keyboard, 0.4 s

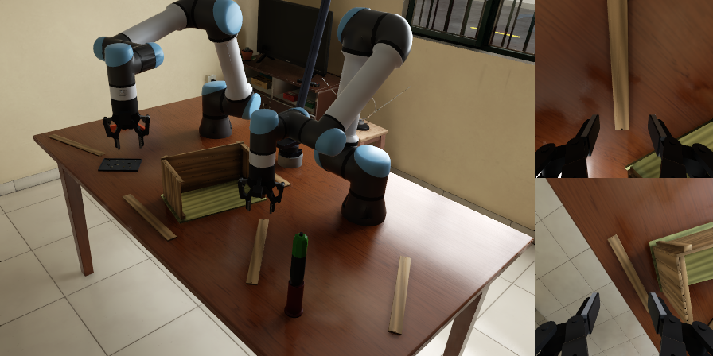R -400 637 1319, 1 100 1, 98 -1 22, 59. L 13 765 1182, 0 100 1, -99 0 13, 60. Camera 1638, 2 49 87, 100 -4 0

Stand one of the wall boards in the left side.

R> d2 f89 q21 x3 L> d3 f36 w1 q1 x4
